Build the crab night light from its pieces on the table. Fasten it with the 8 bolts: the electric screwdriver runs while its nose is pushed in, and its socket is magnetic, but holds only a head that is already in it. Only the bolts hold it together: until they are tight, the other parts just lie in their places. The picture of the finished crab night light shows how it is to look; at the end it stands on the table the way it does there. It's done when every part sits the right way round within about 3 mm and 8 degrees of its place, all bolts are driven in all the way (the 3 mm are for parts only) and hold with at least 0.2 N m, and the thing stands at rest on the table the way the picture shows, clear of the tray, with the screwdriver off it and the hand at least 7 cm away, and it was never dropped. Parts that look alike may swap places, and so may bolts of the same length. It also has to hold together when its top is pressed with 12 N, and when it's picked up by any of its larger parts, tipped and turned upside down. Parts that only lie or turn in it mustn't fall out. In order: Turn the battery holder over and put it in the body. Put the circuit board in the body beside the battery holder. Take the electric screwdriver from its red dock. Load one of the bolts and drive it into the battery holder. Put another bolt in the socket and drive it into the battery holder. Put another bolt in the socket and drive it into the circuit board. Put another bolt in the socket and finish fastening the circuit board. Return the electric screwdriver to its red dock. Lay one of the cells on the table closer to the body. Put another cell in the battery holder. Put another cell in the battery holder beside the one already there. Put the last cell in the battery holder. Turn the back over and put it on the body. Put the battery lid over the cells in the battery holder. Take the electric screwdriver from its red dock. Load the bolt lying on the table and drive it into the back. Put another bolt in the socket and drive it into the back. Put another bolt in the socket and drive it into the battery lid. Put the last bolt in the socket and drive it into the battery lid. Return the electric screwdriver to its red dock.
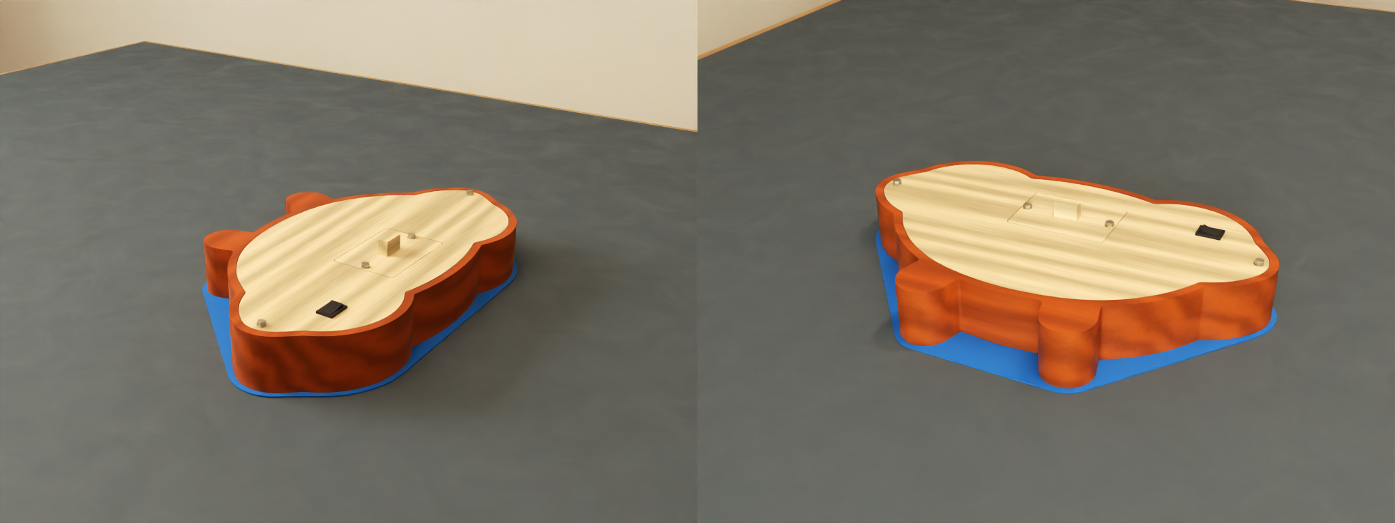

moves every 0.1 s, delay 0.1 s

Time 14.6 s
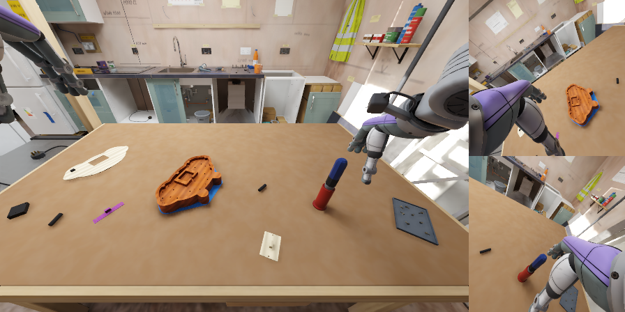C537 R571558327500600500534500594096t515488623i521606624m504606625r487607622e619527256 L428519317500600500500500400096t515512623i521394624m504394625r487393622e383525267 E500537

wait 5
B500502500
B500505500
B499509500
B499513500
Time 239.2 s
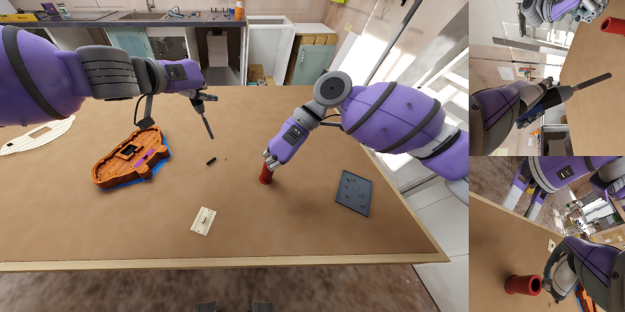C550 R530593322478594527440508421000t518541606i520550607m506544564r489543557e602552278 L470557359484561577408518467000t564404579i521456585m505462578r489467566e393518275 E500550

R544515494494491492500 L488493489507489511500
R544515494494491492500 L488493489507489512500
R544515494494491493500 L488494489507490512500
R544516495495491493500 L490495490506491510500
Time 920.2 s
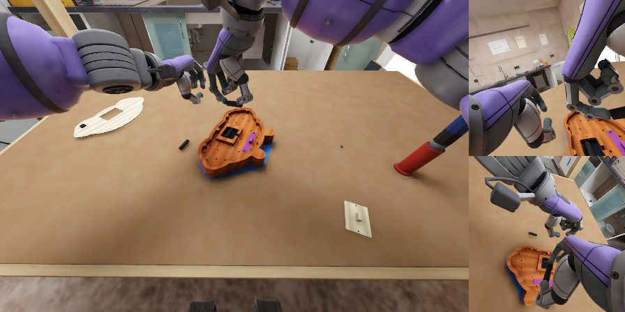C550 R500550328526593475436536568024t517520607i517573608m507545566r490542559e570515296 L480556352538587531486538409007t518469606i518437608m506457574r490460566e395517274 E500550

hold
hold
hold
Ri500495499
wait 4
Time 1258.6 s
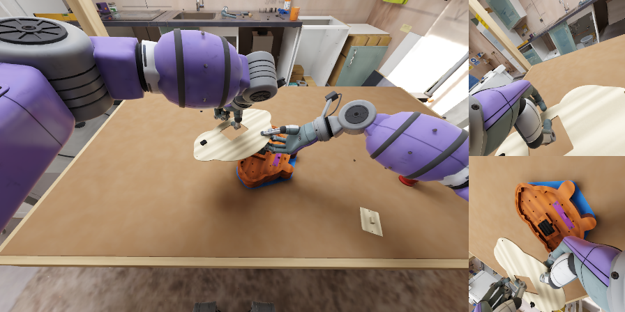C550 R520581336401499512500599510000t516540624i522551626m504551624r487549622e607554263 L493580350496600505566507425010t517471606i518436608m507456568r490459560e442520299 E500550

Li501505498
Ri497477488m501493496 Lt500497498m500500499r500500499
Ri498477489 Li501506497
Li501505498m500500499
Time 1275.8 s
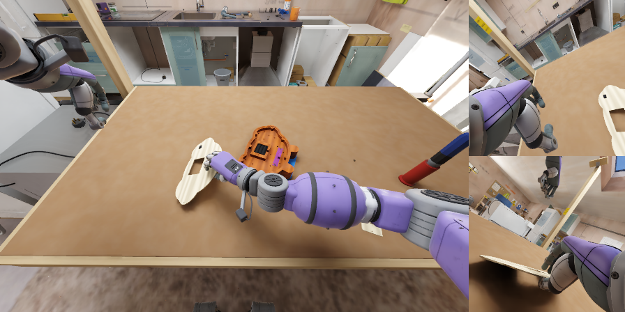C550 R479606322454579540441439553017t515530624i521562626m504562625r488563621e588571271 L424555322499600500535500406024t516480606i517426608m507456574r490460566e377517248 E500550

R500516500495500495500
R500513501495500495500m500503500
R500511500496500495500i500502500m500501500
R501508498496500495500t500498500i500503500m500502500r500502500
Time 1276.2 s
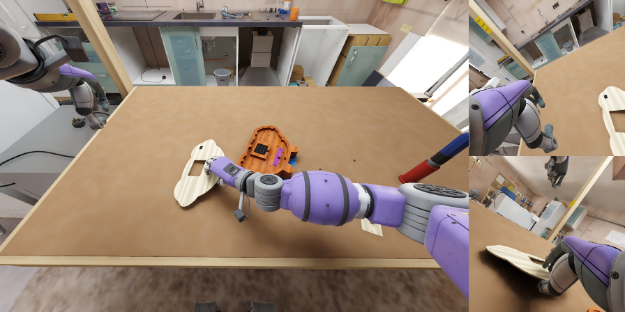C550 R479613321461585534436448557027t515525624i521567626m504567625r488568621e586570273 L424555322499600500535500406024t516480606i517426608m507456574r490460566e377517248 E500550

R504507496496500495500
R509503492497500497500
R514498488498500498500e512490498
R514489488498500498500
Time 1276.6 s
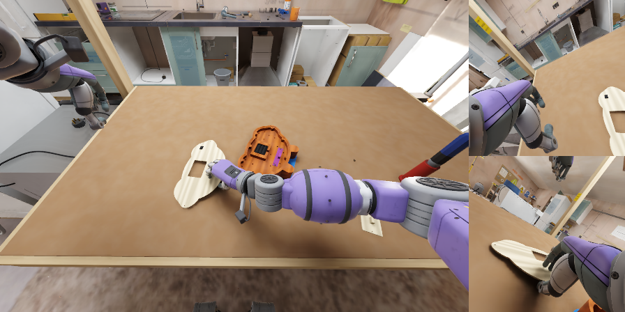C550 R482616318466589530433455559031t515523624i521569626m504569625r488570621e586567275 L424555322499600500535500406024t516480606i517426608m507456574r490460566e377517248 E500550

R510481492t500501500
R506480494
R504482496
R502489498
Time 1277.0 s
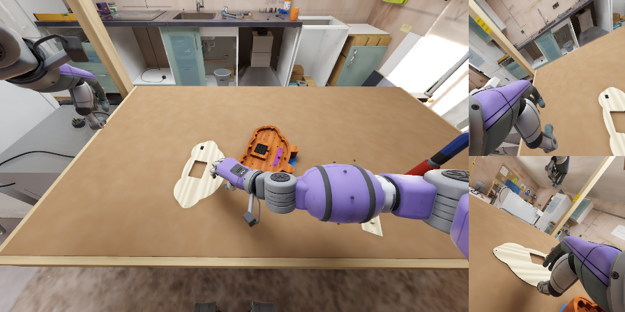C550 R486608315467590529433456560031t515524624i521570626m504569625r488570621e592561275 L424555322499600500535500406024t516480606i517426608m507456574r490460566e377517248 E500550

hold
hold
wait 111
R500496500
R500489500
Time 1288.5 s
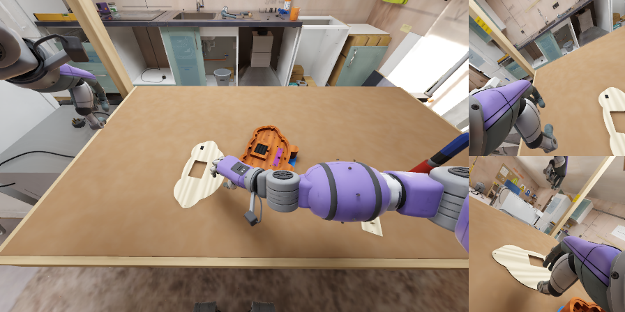C550 R487607315467590529433456560030t515524624i521570626m504569625r488570621e592560275 L424555322499600500535500406024t516480606i517426608m507456574r490460566e377517248 E500550

R501486500
R501486499
R501490499
R500496500
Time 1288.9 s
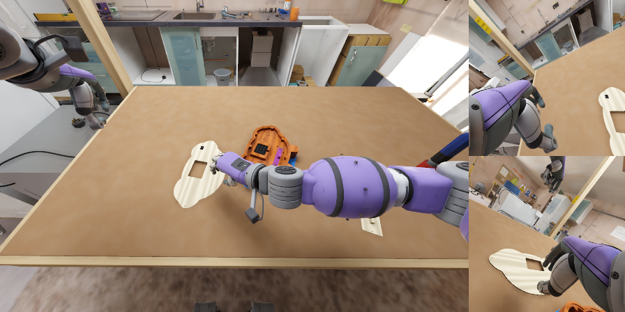C550 R487601314467590529433456560030t515524624i521570626m504569625r488570621e593557276 L424555322499600500535500406024t516480606i517426608m507456574r490460566e377517248 E500550

hold
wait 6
Rt500495501i499507501m500494497r500498499
Rt500483502i497520502m500482483r500484491
Rt500471500i495528500m501477466r501472473
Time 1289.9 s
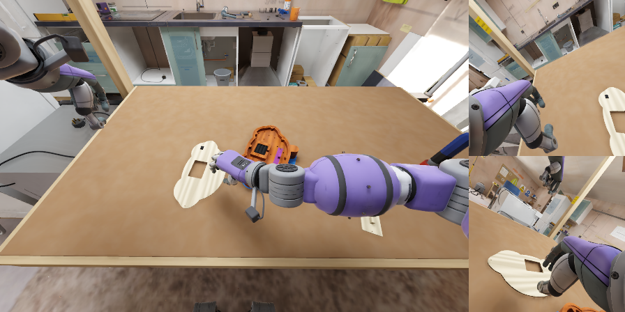C550 R487600314467590529433456560031t515523625i521571626m504568625r488569621e593556277 L424555322499600500535500406024t516480606i517426608m507456574r490460566e377517248 E500550

Rt500469498i495528497m502482458r502473453
Rr502487457
Rm501498483r501498474
Rm500500493r501500492
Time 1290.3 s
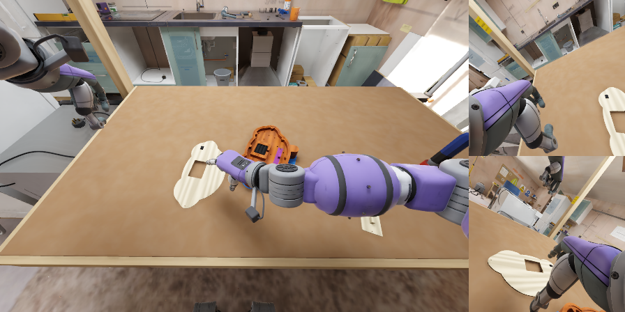C550 R487600314467590529433456560068t515491624i516603625m506544582r489539576e593556277 L424555322499600500535500406024t516480606i517426608m507456574r490460566e377517248 E500550

Rm500500496r500500497
hold
Rr500501498
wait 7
R499500502501500499500t500508501i499491501
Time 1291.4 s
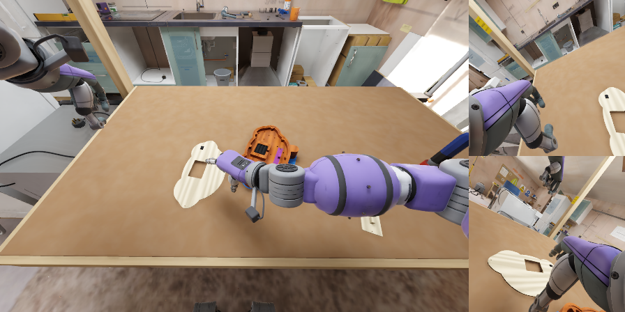C550 R487600314467590529433456560072t515488623i515605624m506544574r490540566e593556277 L424555322499600500535500406024t516480606i517426608m507456574r490460566e377517248 E500550

R496500509502500497500t500513501i499486501
R492500519503500494500t500515500i500484497e486491516
R488501530505500491500t500512495i500487490
R485502537506500488500t500511488i501487483
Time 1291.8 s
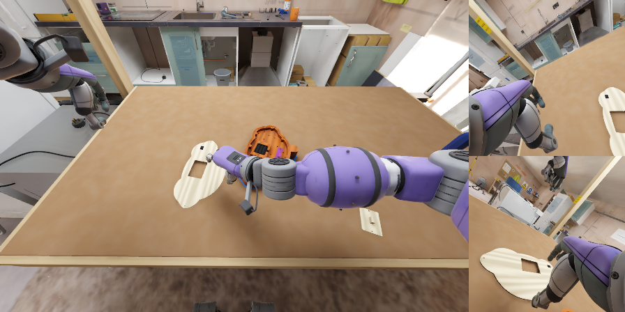C550 R485601320473591532430458558049t515502624i515588623m506544574r490540566e590555280 L424555322499600500535500406024t516480606i517426608m507456574r490460566e377517248 E500550

R482502540505499486500t501511484i501490486e463478529
R478503539502497485500t501509487i501492492
R475505533498494486500t501507492i501497498
R473507524494491488500t500504497i500497500
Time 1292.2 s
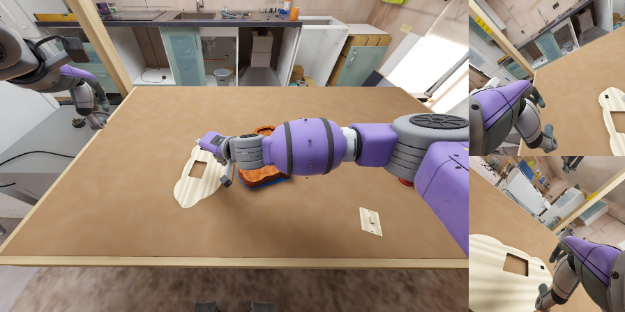C550 R476603337491593536421471554029t516516608i516575608m506544574r490540566e575546292 L424555323499600500535500406024t516480606i517426608m507456574r490460566e377517248 E500550

R474507512492488491500t500504499
R474507503491487495500i500498500
R475507497490486498500t500506499i501495498m500500497r500500498
R475507492490485500500t500499500i500501500m500500499r500500499e471489504
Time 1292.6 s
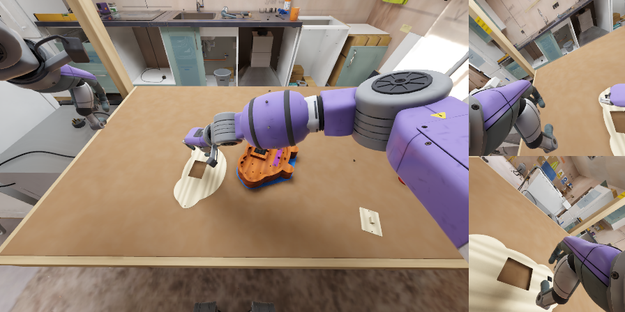C550 R465606341497597524409487540023t516520606i517573608m506544574r490540566e556534299 L424555322499600500535500406024t516480606i517426608m507456574r490460566e377517248 E500550

R476505489491486503500t500499500i500501500m500500501r500500501e482511501
R478506488491488504500m500500502
R484509490493490503500r500500501
R491514493496493502500
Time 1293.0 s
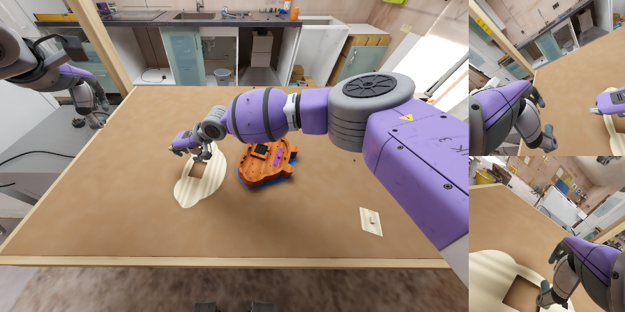C550 R455609336490599509404488523023t516520606i517573607m506544574r490540566e547535299 L424555322499600500535500406024t516480606i517426608m507456574r490460566e377516248 E500550

R496516497
R499515499
R500509500
hold
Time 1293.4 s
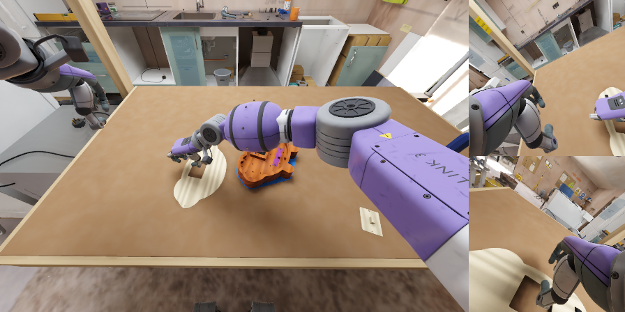C550 R453615335489599506403488520024t516520606i517573607m506544574r490540566e545544298 L424555322499600500535500406024t516480606i517426608m507456574r490460566e377517248 E500550

hold
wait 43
R500501500
R500506500
R500511500
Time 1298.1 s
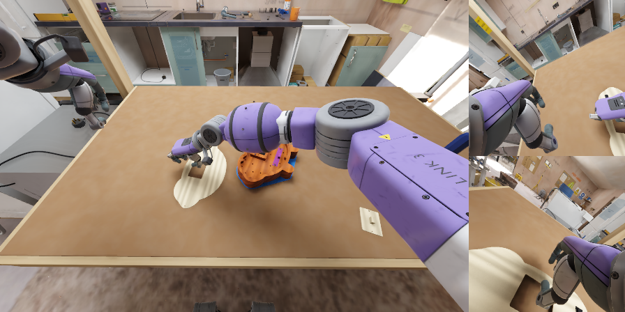C550 R453615335489599507403488520024t516520606i517573607m506544574r490540566e545544298 L424555322499600500535500406024t516480606i517426608m507456574r490460566e377517248 E500550

R500512500
R499510500
R499510500
R500509500
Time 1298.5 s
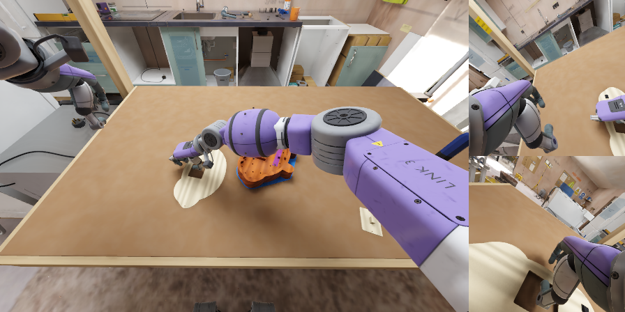C550 R453620335489599507403487520024t516520606i517573607m506544574r490540566e544548297 L424555322499600500535500406024t516480606i517426608m507456574r490460566e377517248 E500550

hold
R500501500
Ri500499500
Rt501504500i501495500
hold
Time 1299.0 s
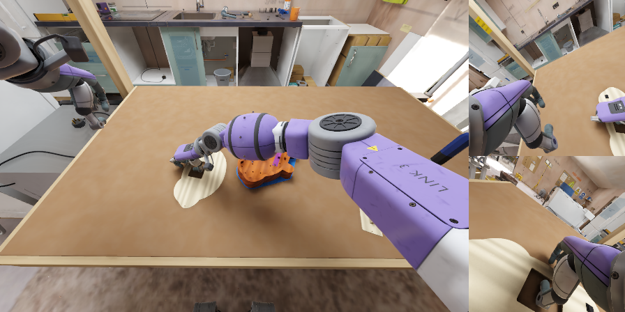C550 R453622335489599507403487520023t516520606i517573607m506544574r490540566e543550296 L424555322499600500535500406024t516480606i517426608m507456574r490460566e377517248 E500550

Ri500496500
Rt500503500i500496500
Ri500496500
Rt500503500i500496500
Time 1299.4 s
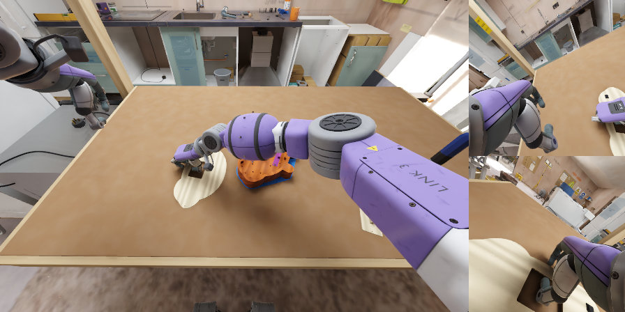C550 R453622335489599507403487520017t517524606i517568607m506544574r490540566e543550296 L424555322499600500535500406024t516480606i517426608m507456574r490460566e377517248 E500550

Rt501503500i501495500
Rt501504500i500500501
Rt500501500i500499500
Rt500502499i500497498m500500499r500500499
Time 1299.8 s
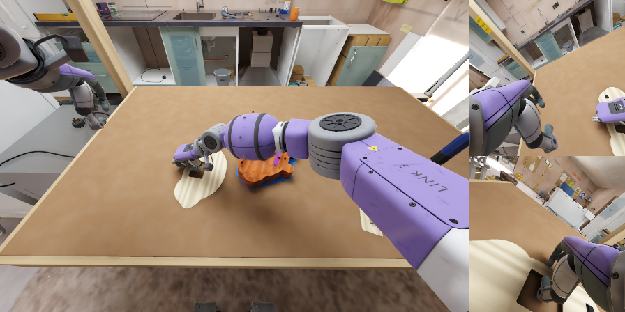C550 R453622335489599507403487520012t517527606i518564608m506544574r490540566e543550296 L424555322499600500535500406024t516480606i517426608m507456574r490460566e377517248 E500550

Ri501495498m500500497r500500497
Rt500503499i501494498
Rt500504499m500500497r500500497
Rt500505498i501493497m500500497r500500497
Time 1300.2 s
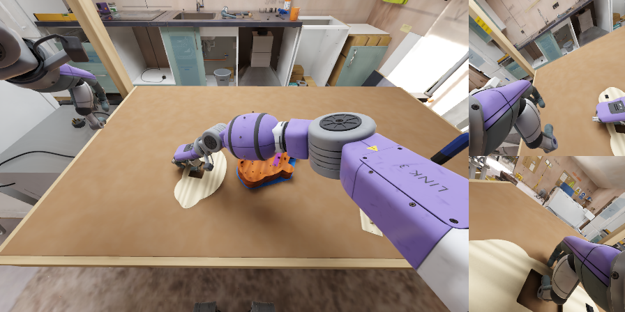C550 R453622335489599507403487520011t517528606i518564608m506544572r490540564e543550296 L424555322499600500535500406024t516480606i517426608m507456574r490460566e377517248 E500550

Ri501492496m500500497
Rt500506498i501491496m500500497r500500497
Rm500500497
R500501500t501507498i502490495m500500497r500501497
Ri502489494m500500497
Rm500500497r500501498
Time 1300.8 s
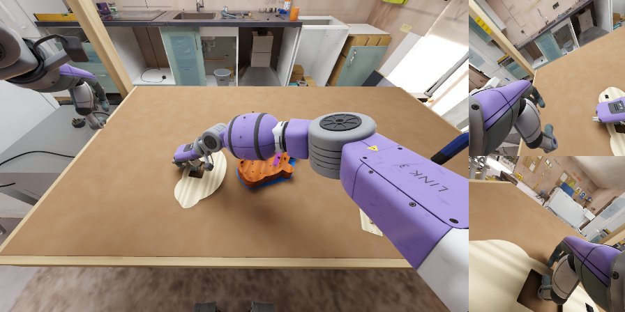C550 R453622335489599507403488520010t517529606i517564609m506544566r490541559e543550296 L424555322499600500535500406024t516480606i517426608m507456574r490460566e377517248 E500550

Rm500501498r500501498
Rm500501498
Rr500501499
hold
hold
hold
Rt500507498
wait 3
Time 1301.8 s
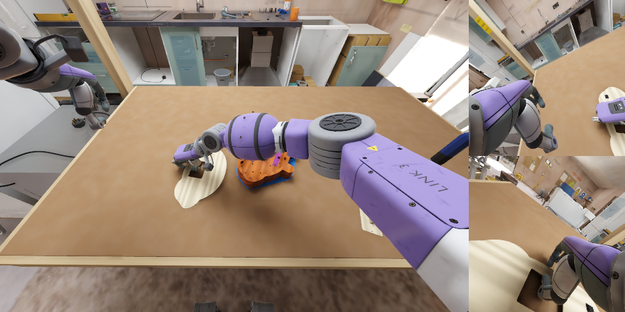C550 R453622335489599507403488520010t517529606i517564609m506545563r490543556e543550296 L424555322499600500535500406024t516480606i517426608m507456574r490460566e377517248 E500550

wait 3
R500499500
R500497500
R500495500
R500494500
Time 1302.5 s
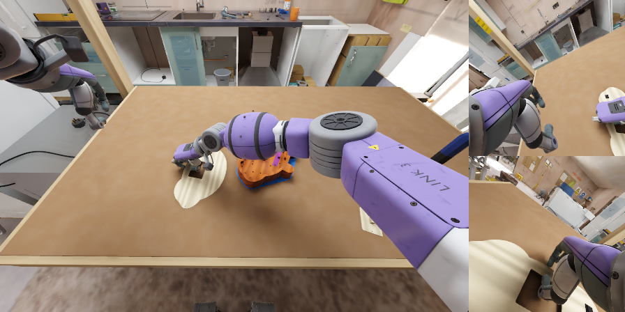C550 R453621335489599507403488520010t517529607i517564608m506545563r490543556e543549297 L424555322499600500535500406024t516480606i517426608m507456574r490460566e377517248 E500550

R500491500
R500488500e502488503
R500482501
R501474501t500507497i502491496
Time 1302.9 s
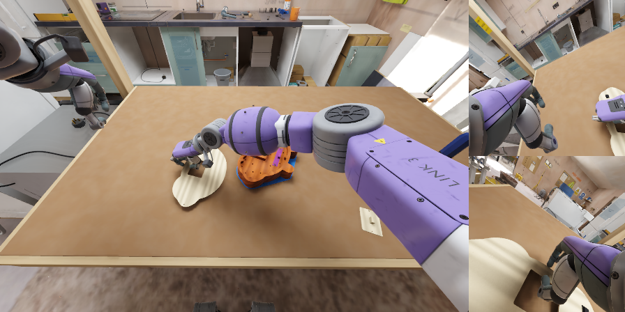C550 R453617335489599507403488520011t518528607i518563608m506545563r490543556e544546297 L424555322499600500535500406024t516480606i517426608m507456574r490460566e377517248 E500550

R502470500t499503498i501494497m500500501r500500501
R504470501m500499503r500499502
R509476502499501500500m500499504r500499503
R517481505499502500500m500499504r500499503e516484501
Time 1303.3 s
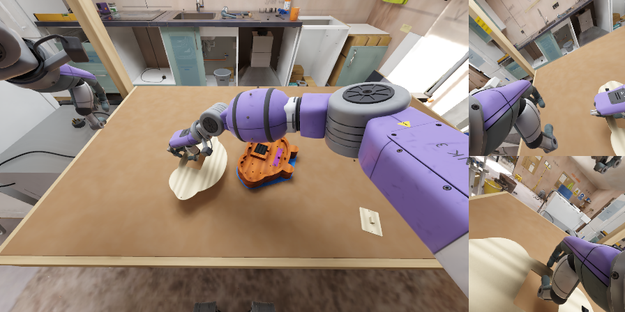C550 R455605335488599507403487520010t518528607i518563608m506544565r490542557e547538299 L424555322499600500535500406024t516480606i517426608m507456574r490460566e377517248 E500550

R525487508499503500500
R531493511499503500500i501495498
R535497512499503500500r500500501
R536497512499503501500m500500501
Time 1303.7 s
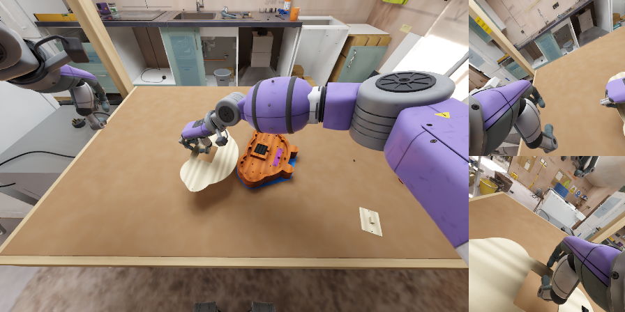C550 R466600339489599506404487524010t518528607i518563608m506544568r490541560e556534299 L424555323500600500535500406024t516480606i517426608m507456574r490460566e377517248 E500550

R536497511499504501500e527499494
R537497512499504500500
R537496513499503500500
R537497514499503500500
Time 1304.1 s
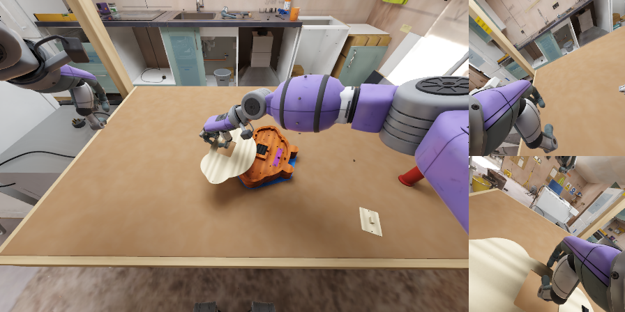C550 R482599345488599506405487530010t518528607i518563608m506544568r490541561e569534296 L424555323500600500535500406024t516480606i517426608m507456574r490460566e377517248 E500550

R538497515499504500500
R537496514499504500500e519500492
R537496513499504500500
R536497512499504500500
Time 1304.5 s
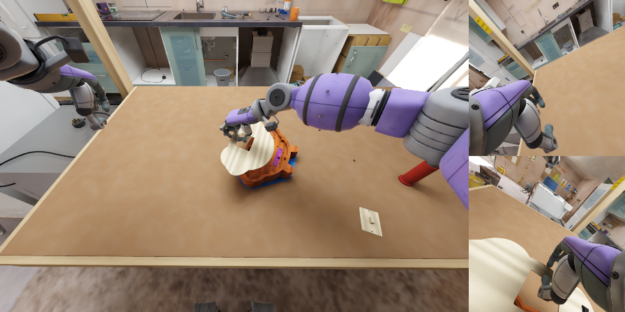C550 R497597350488599505407487534010t517528607i518563608m506544568r490541561e578536292 L424555323500600500535500406024t516480606i517426608m507456574r490460566e377517248 E500550

R534499511499503500500
R527502509499502500500
R519507507499502500500
R509514503e501505499
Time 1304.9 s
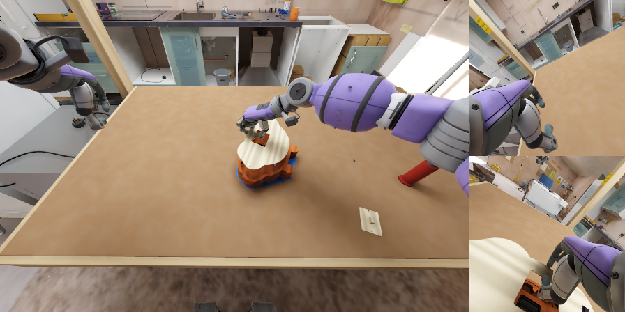C550 R512597355487599504409487539010t517528607i518563608m506544568r490541561e584538289 L424555323499600500535500406024t516480606i517426608m507456574r490460566e377517248 E500550

R503516501
R501514500
R500509500
hold
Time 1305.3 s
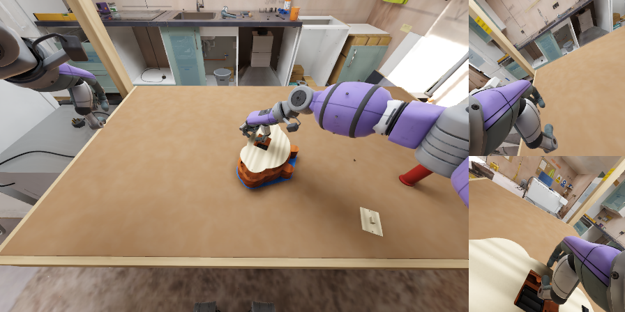C550 R513603356487599504409487540010t517528607i518563608m506544568r490541561e584540288 L424555322499600500535500406024t516480606i517426608m507456574r490460566e377516248 E500550

hold
hold
Rt499504497
hold
hold
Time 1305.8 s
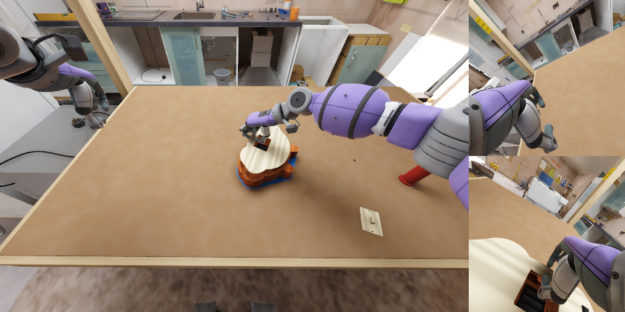C550 R513604356488599504409487540010t517528607i518563608m506544568r490541561e584541289 L424555322499600500535500406024t516480606i517426608m507456574r490460566e377516248 E500550

hold
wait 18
Ri501495498
hold
hold
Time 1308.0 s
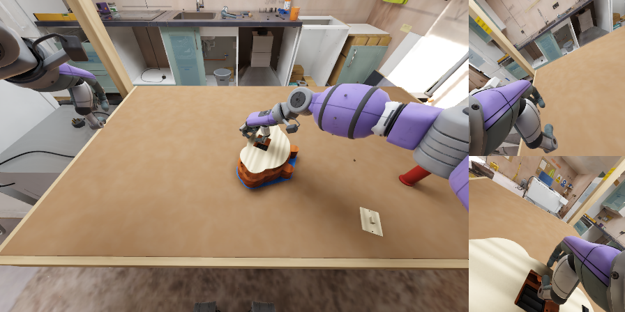C550 R513604356488599504409487540010t517529607i518563608m506544568r490541561e584541289 L424555322499600500535500406024t516480606i517426608m507456574r490460566e377516248 E500550

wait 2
R500501500
R499504500501500498500
R499506501501500495500
R499507501501500494500
